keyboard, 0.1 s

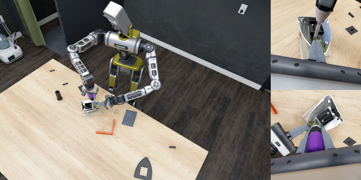R -275 1280 989, 1 100 1, -98 1 18, 32. L -226 1373 988, -87 49 8, 9 0 100, 0. Base. Camera 2222, 4 76 64, 100 -5 0

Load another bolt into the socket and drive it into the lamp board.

R> x11
